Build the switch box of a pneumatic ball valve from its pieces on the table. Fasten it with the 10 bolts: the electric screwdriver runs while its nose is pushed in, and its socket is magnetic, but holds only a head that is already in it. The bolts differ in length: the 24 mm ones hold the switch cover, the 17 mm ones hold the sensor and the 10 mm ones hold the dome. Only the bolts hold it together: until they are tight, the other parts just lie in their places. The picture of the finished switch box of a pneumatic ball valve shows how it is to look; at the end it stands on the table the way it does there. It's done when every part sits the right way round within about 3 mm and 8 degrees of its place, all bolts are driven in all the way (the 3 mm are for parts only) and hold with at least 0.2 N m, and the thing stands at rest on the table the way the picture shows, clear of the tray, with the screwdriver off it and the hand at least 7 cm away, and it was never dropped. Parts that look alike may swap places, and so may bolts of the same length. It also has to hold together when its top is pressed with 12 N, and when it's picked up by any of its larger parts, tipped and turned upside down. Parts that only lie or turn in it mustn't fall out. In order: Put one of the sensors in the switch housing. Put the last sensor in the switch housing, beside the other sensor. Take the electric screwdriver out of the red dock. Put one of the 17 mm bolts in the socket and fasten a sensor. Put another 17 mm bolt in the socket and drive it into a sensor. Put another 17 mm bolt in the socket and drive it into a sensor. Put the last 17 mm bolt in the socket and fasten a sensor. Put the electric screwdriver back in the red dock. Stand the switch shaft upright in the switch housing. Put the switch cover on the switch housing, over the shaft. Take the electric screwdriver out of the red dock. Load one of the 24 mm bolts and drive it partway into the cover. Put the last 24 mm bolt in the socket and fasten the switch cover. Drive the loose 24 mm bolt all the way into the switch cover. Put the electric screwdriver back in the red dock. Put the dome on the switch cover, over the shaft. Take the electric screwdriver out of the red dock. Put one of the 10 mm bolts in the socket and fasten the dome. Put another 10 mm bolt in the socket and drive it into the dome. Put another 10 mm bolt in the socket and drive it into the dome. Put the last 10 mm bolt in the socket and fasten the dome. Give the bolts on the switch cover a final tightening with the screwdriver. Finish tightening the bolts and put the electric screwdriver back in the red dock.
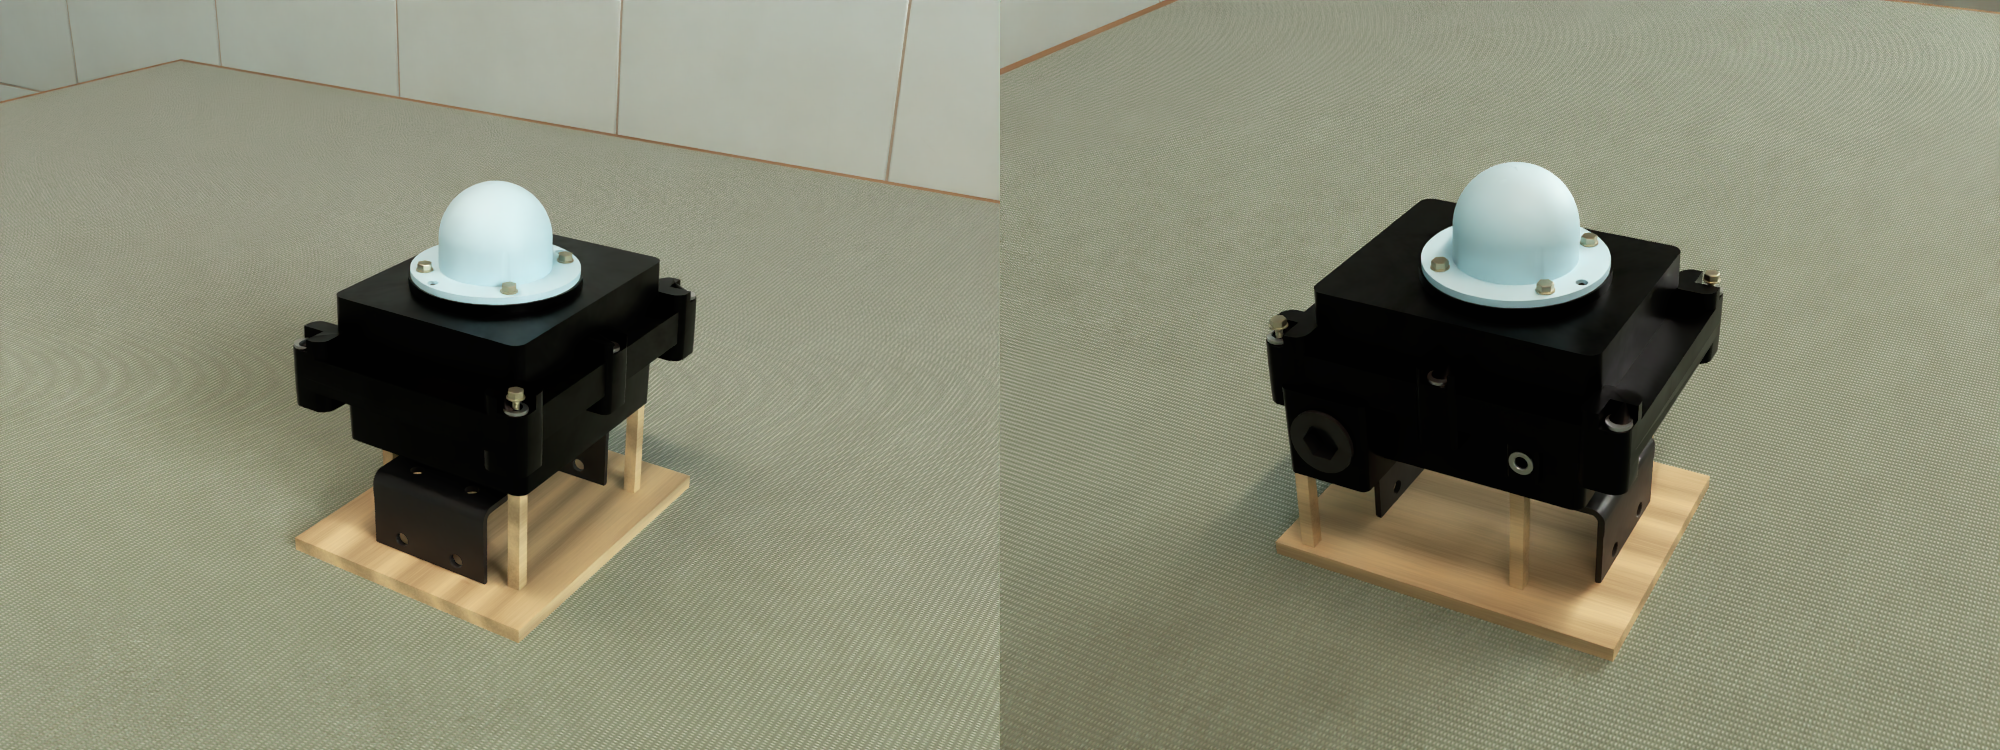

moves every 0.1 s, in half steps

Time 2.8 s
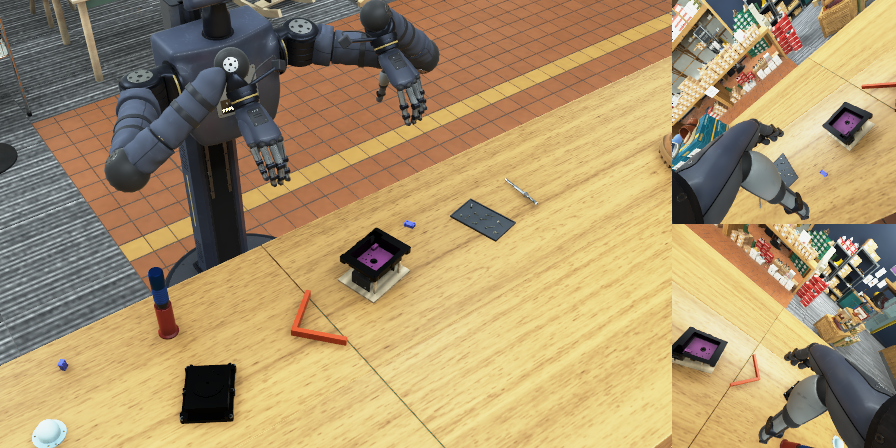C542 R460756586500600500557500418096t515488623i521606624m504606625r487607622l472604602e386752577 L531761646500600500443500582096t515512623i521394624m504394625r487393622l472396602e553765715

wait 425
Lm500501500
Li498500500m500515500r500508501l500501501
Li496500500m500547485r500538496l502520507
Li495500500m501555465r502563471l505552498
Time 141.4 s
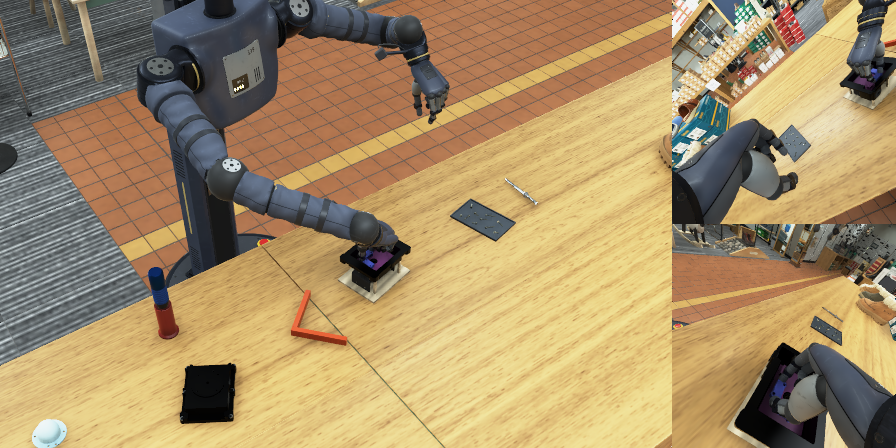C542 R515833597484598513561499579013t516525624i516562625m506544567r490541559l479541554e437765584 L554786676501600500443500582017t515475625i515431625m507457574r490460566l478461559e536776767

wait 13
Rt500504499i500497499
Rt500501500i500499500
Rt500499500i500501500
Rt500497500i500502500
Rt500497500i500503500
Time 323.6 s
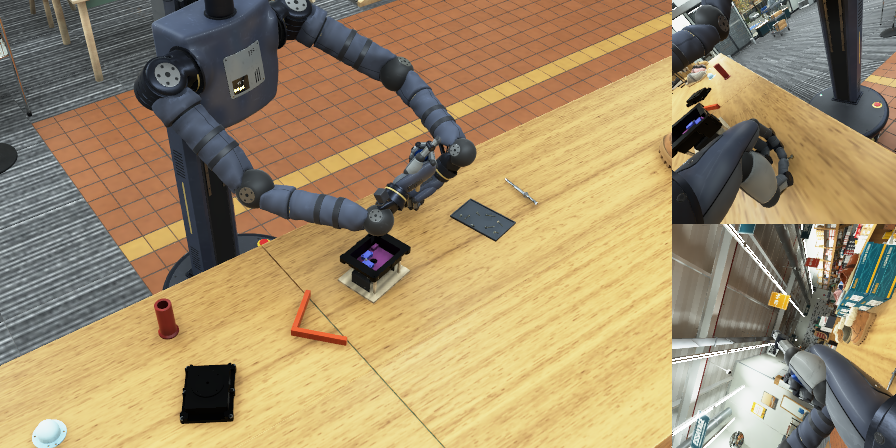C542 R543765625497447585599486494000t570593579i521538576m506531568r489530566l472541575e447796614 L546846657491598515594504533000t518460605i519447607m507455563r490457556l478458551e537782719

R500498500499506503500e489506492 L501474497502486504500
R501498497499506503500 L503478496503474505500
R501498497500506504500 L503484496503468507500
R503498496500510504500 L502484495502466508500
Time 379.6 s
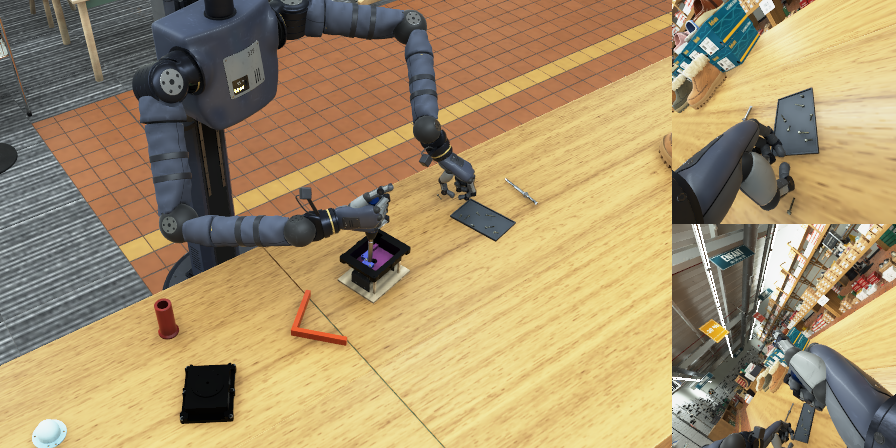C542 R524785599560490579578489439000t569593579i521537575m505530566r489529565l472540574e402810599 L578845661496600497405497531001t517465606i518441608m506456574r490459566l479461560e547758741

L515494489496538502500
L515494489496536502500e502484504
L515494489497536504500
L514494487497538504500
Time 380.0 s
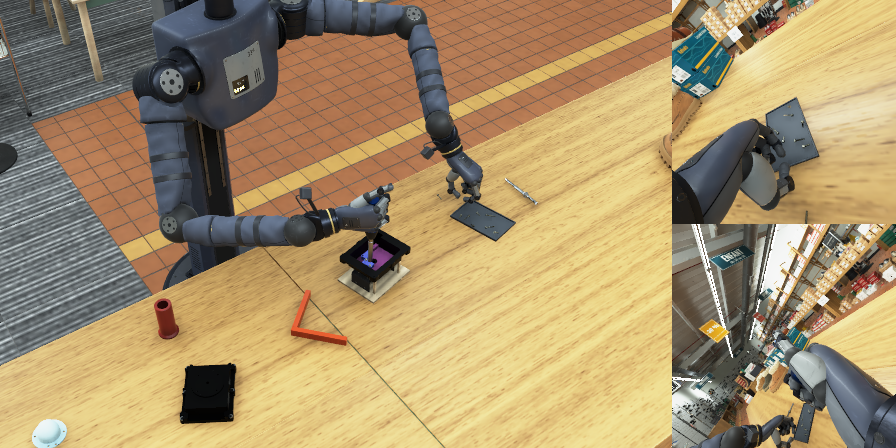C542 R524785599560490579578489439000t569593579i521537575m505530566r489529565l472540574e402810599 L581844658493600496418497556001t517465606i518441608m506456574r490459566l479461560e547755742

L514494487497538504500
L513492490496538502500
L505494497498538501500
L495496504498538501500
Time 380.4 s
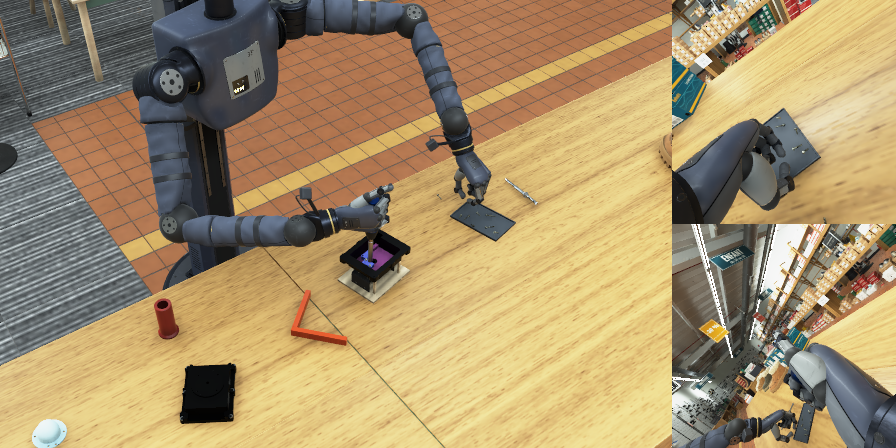C542 R524785599560490579578489439000t569593579i521537575m505530566r489529565l472540574e402810599 L583843656490599497437496578001t517465606i518441608m506456574r490459566l479461560e547753741

L491500509496538502500
L486504513496538502500
L484506512497538504500
L484504512497538504500
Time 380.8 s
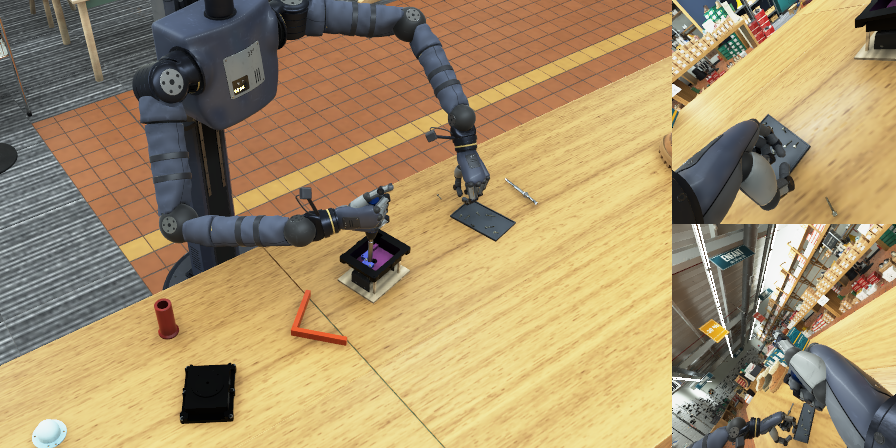C542 R524785599560490579578489439000t569593579i521537575m505530566r489529565l472540574e402810599 L581843658488599498461497592001t517465606i518441608m506456574r490459566l479461560e546759745

L484504512498538501500
L484506514498538501500
L484506514497538504500
L482504513497538504500
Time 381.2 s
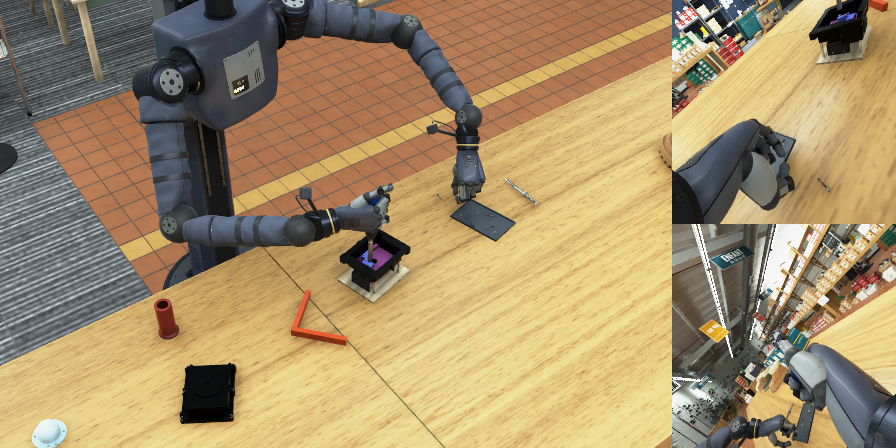C542 R524785599560490579578489439000t569593579i521537575m505530566r489529565l472540574e402810599 L577844661486599500489498599001t517465606i518441608m506456574r490459566l479461560e545765746

L484502512499540503500e498512487
L485502511499538503500
L485502511496538502500
L482506513496538502500
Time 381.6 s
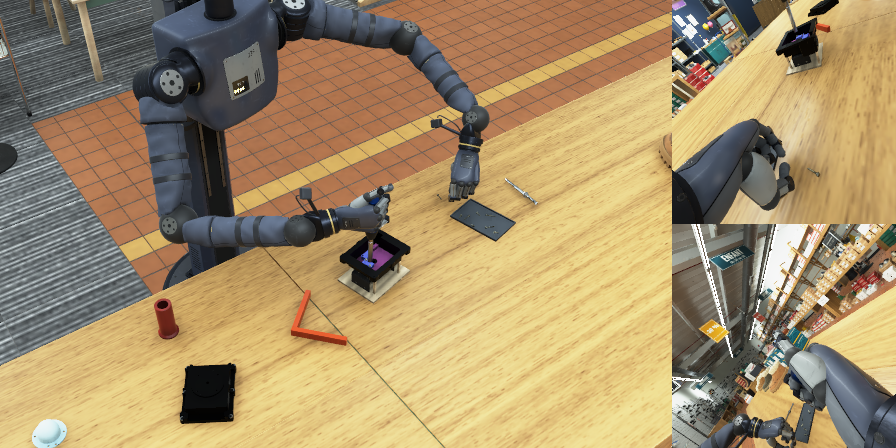C542 R524785599560490579578489439000t569593579i521537575m505530566r489529565l472540574e402810599 L574845664485599503518500598001t517465606i518441608m506456574r490459566l479461560e544768744

L483506515499538503500
L482506517499538503500
L483506515499536503500
L484506514499532503500e500502476
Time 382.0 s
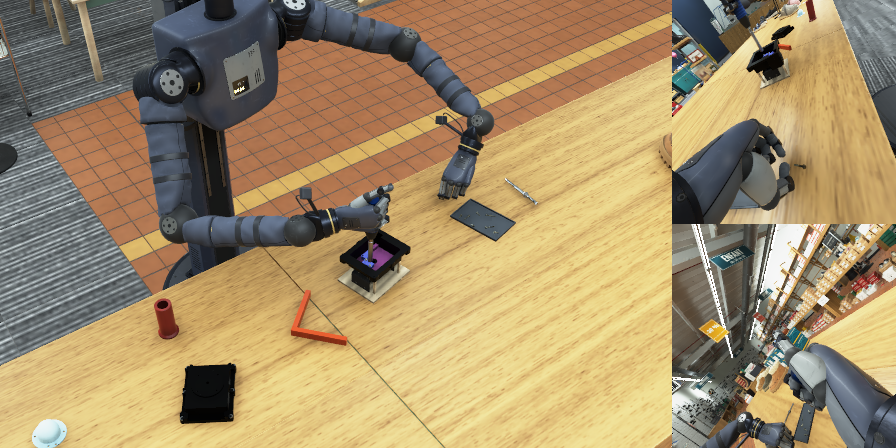C542 R524785599560490579578489439000t569593579i521537575m505530566r489529565l472540574e402810599 L570846667484599506545502589001t517465606i518441608m506456574r490459566l479461560e544771739

L489514510499522503500
L495522504500510500500
L496518502
hold
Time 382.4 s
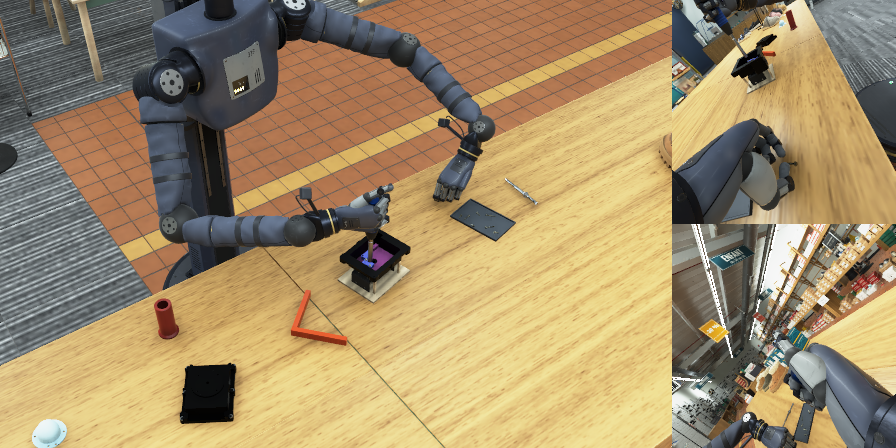C542 R524785599560490579578489439000t569593579i521537575m505530566r489529565l472540574e402810599 L569850668484598507554503584001t517465606i518441608m506456574r490459566l479461560e543773736

hold
hold
hold
hold
hold
hold
hold
hold
L500500500
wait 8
L501502502
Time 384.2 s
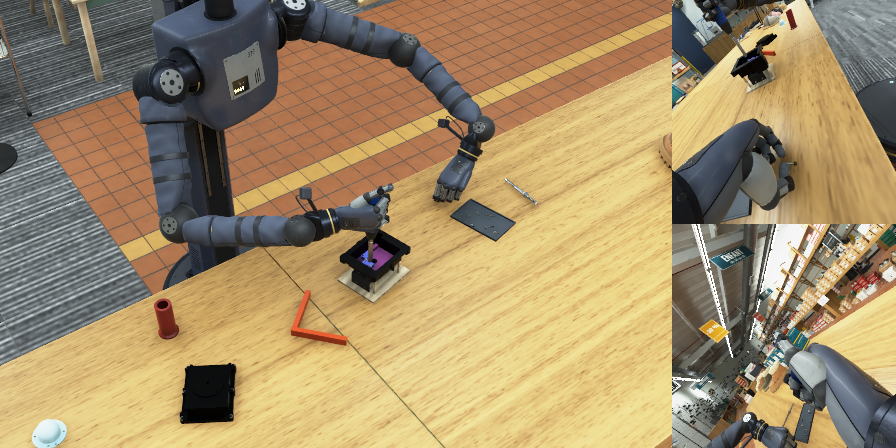C542 R524785599560490579578489439000t569593579i521537575m505530566r489529565l472540574e402810599 L569850668484598507554503584001t517465606i518441608m506456574r490459566l479461560e543773736

L499508503498500501500
L499512503
L501512502
L501508502
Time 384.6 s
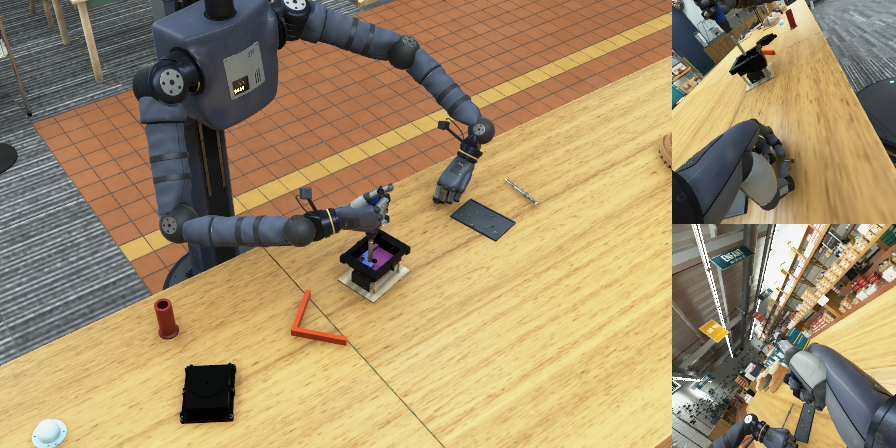C542 R524785599560490579578489439000t569593579i521537575m505530566r489529565l472540574e402810599 L569852669484598506554504584001t517465606i518441608m506456574r490459566l479461560e543774735

hold
L498504501t500501501
Lt500498501i500503500
Lt500499500i500502499r500500499
Lt501497499i501504498m500500497r500500497l500499498
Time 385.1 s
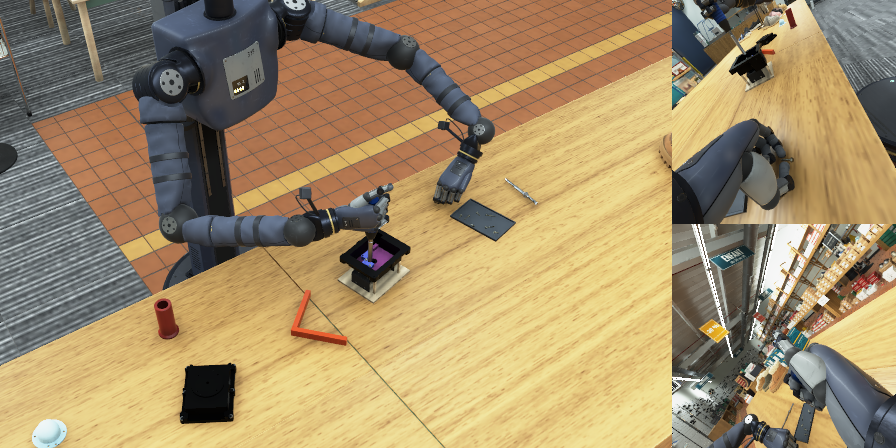C542 R524785599560490579578489439000t569593579i521537575m505530566r489529565l472540574e402810599 L569853669484599506554504584000t517464606i518442608m506456574r490459566l479461560e543774735

Lt501495498i501504498l501500497
Lm500500497r500500497l501500497
Lm500500497r500500497l501500497
Li500502500m500500497
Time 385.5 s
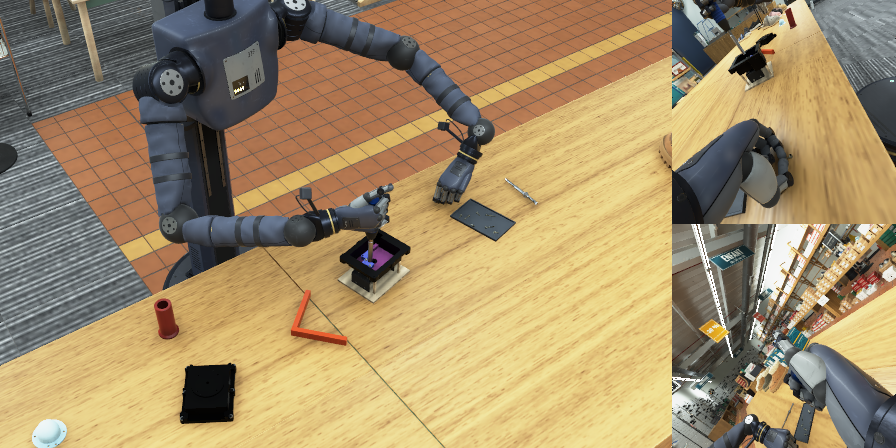C542 R524785599560490579578489439000t569593579i521537575m505530566r489529565l472540574e402810599 L569853669484598506554504584000t518460604i519446606m507456570r490459562l479461556e543775735

L500500500t500498500m500500497r500500497l500500498
Li500503499m500500497r499500497l500500498
Lt500497500m500500497l500500498
Lt500497499m500500497r500499497l500499498
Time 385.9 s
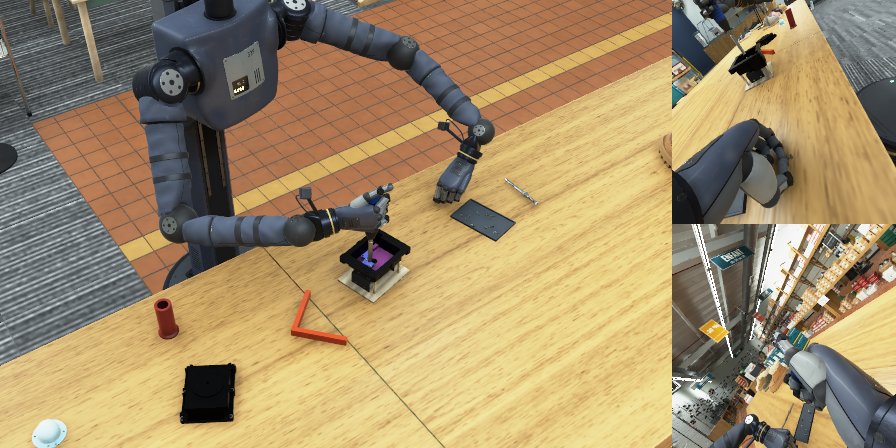C542 R524785599560490579578489439000t569593579i521537575m505530566r489529565l472540574e402810599 L569853669484598506554504584000t518459604i519446606m507456566r490460559l479461553e543775735

Li501503499m500500497
Lm500499498r500499498l500499499
Lt500497499m500499498r499499499l500499499
Li500504498
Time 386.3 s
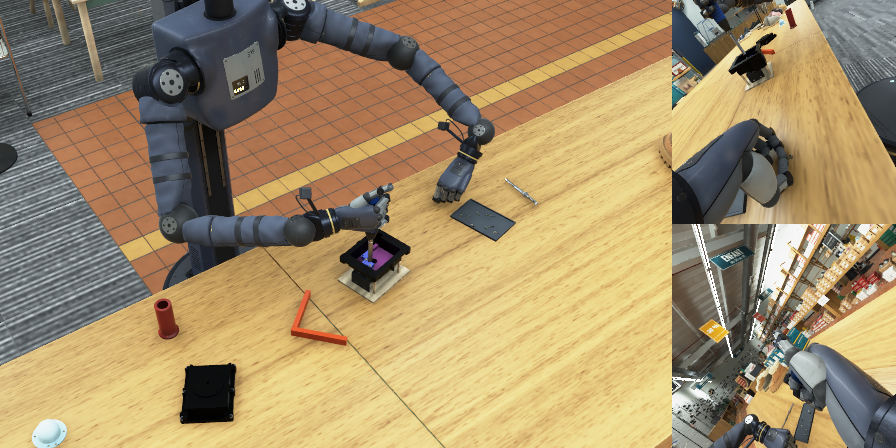C542 R524785599560490579578489439000t569593579i521537575m505530566r489529565l472540574e402810599 L569853669484598506554504584000t518459605i520446607m507455563r490458557l479459552e543775735

L498494501r500499499l500499499
L497488499r500499499
L499482498
L500482500
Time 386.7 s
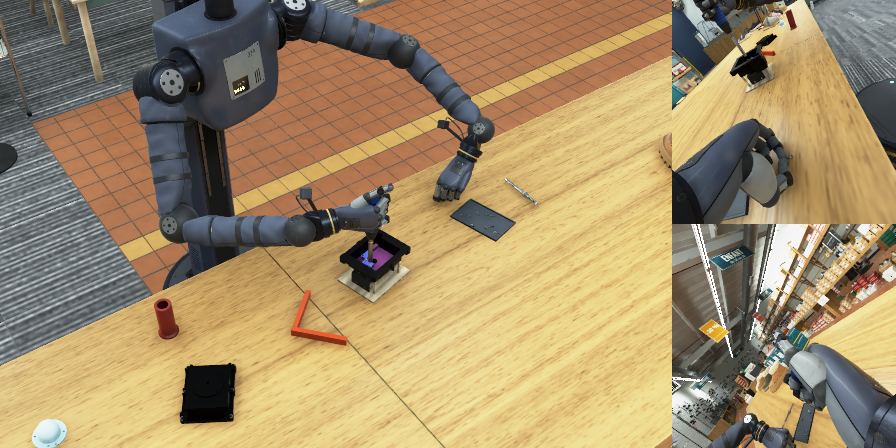C542 R524785599560490579578489439000t569593579i521537575m505530566r489529565l472540574e402810599 L568851669484598506554504584000t518459605i519447607m507455562r490457556l478458551e543774736

L501480502
L501478502
L500484500
hold
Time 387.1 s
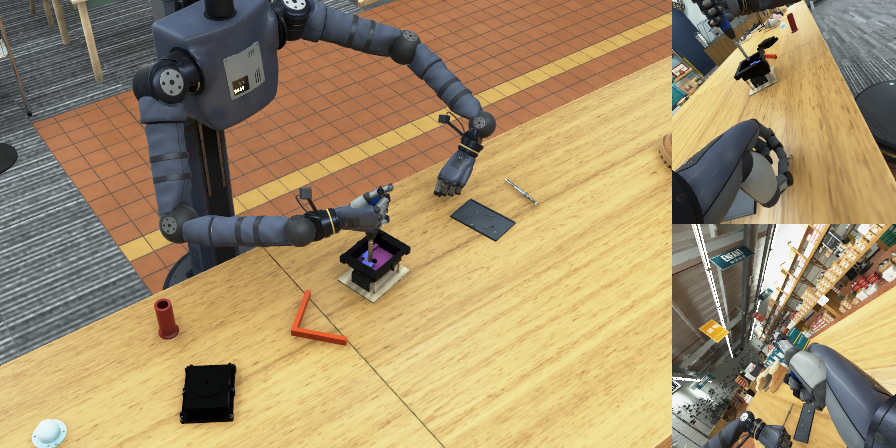C542 R524785599560490579578489439000t569593579i521537575m505530566r489529565l472540574e402810599 L569847669484598506554504584000t518459605i519447607m507455562r490457556l478458551e544772738

L500500500
Lt501496498
hold
hold
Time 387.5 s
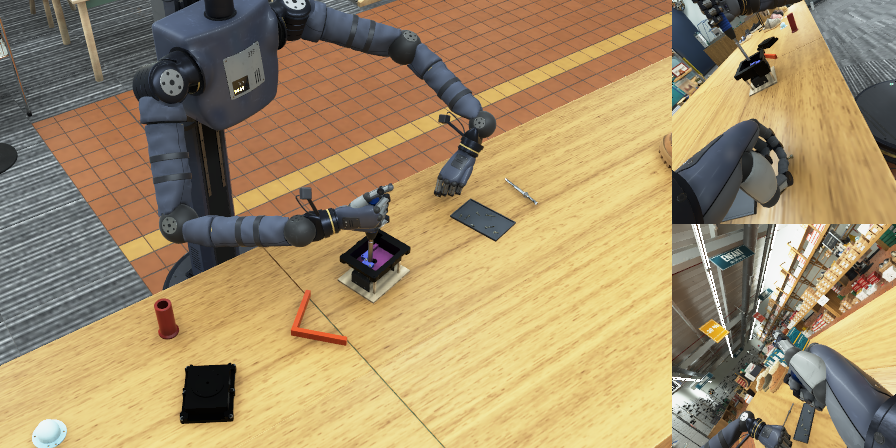C542 R524785599560490579578489439000t569593579i521537575m505530566r489529565l472540574e402810599 L569847669484598506554504584000t518459605i519447607m507455562r490457556l478458551e544772738

Lt500496498
hold
hold
hold
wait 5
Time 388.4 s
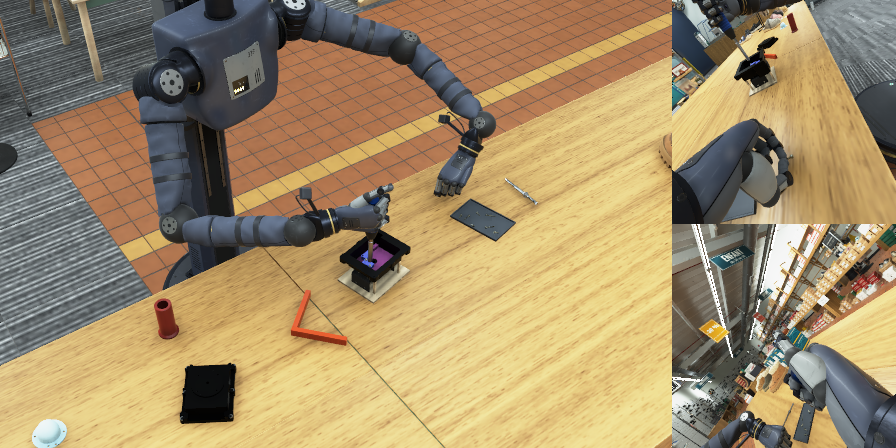C542 R524785599560490579578489439000t569593579i521537575m505530566r489529565l472540574e402810599 L569847669484598506554504584000t518459605i519446607m507455562r490457556l478458551e544772738

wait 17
L500498500
R501492502 L500486500499498503500
R504484503 L502474499499496507500
R503480505500500500500 L500470496499488516500
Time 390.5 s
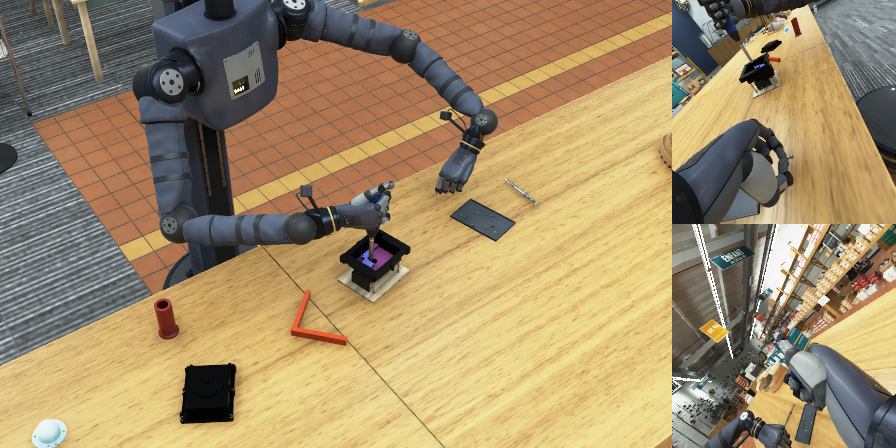C542 R525783600560490579578489439000t569593579i521537575m505530566r489529565l472540574e402810598 L569843668480598505551506586000t518459605i519446607m507455562r490457556l478458551e544771738

R501480506 L498470490500482522500
R506478508503498501500 L494472487499478527500
R510472513 L493474486498476529500e499500494
R515468517502496499500 L492478484498476529500
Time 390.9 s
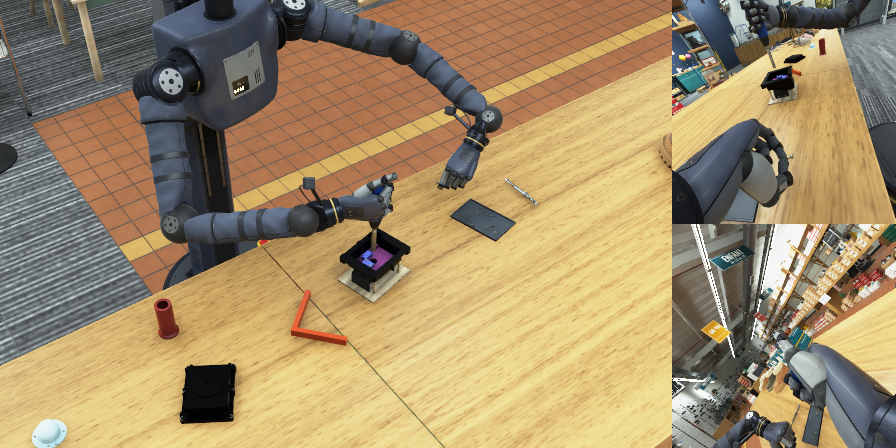C542 R527777602559488580579490440000t569593579i521537575m505530566r489529565l472540574e403808596 L567837665460591499534516593000t518459605i519446607m507455562r490457556l478458551e544771737

R517468518504496498500 L491480480498476528500
R521470521504496500500 L488482479498474529500e490522502
R521472526504498500500 L489484481498474529500
R522470527504498500500 L490488483498476528500e488530508
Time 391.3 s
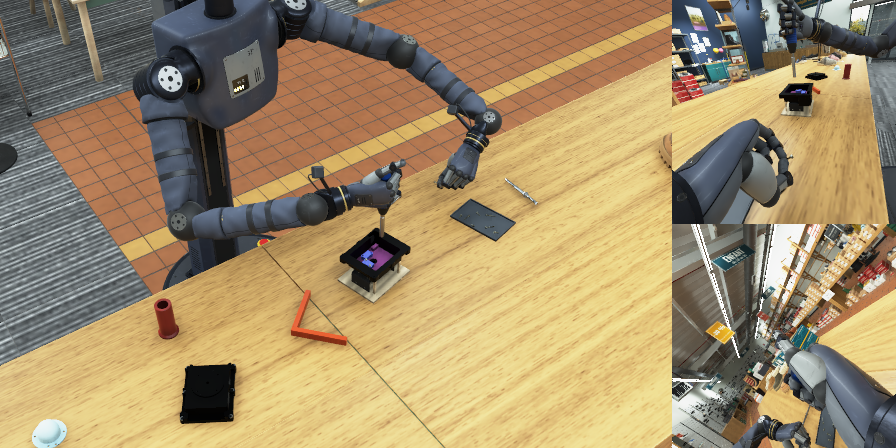C542 R531771607557484581581492441000t569593579i521537575m505530566r489529565l472540574e408805595 L564833660442581488511522597000t518459605i519446607m507455562r490457556l478458551e542775737

R523472529506496499500 L490490483498476528500
R524472528506496499500 L487492482498476529500e487530515
R524478528504496500500 L489492481498476529500
R525476530504496500500 L487492482498476528500e483536519
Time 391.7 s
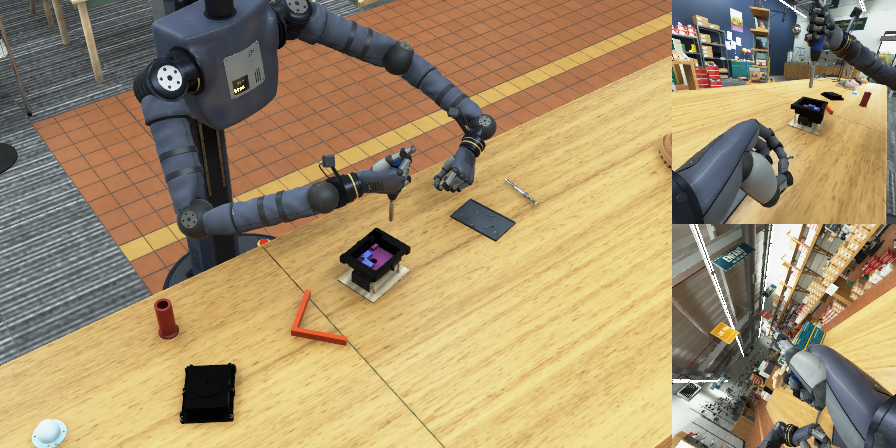C542 R536766613554480582583494444000t569593579i521537575m505530566r489529565l472540574e414803595 L561831655429566476488523597000t518459605i519446607m507455562r490457556l478458551e540781739

R526478532506496499500 L487490482498474528500
R526480532506496499500 L485492483498474529500e480536523
R526484532504496500500 L486492480498476529500
R526484532504496498500 L486494480498476528500e479532521
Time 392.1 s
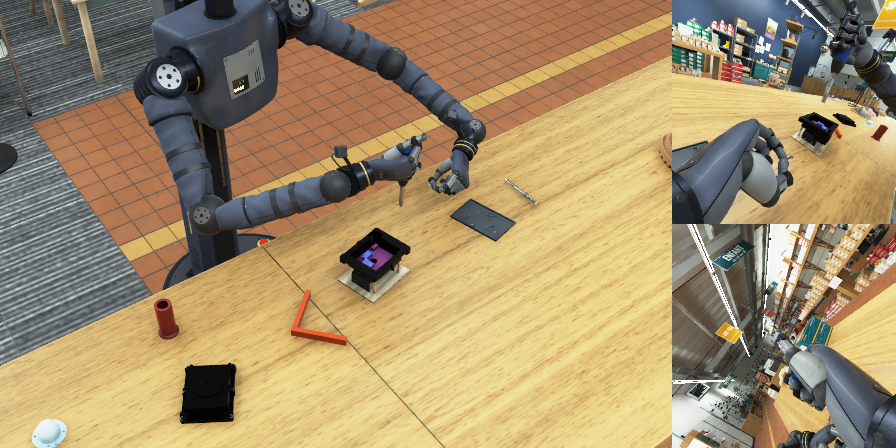C542 R542761620551476582584496446000t569593579i521537575m505530566r489529565l472540574e421801596 L558828651422549461466519592000t518459605i519446607m507455562r490457556l478458551e536788744

R524488533506496499500 L486492480498476528500
R523492535506498499500 L485494483496476529500e474534524
R523492534504498500500 L485494483497474530500e469538523
R522496532504498500500 L483494482498474529500
